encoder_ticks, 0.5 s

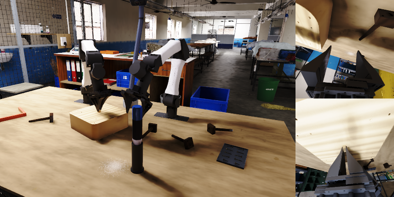R joints 46 26 78 61 83 -24, 345 2 855, 10 27 -96, -95 32 -1, 7. L joints 16 -16 126 36 88 14, 343 204 864, 52 -18 -83, 9 98 -16, 75. Camera 1135 604 1220, -88 -37 -30, -39 92 2
2576,2343,2934,2736,2997,1772,7,2225,1870,3479,2463,3048,2206,75

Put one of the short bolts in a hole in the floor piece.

2575,2343,2936,2734,2993,1771,20,2225,1870,3479,2463,3048,2206,75
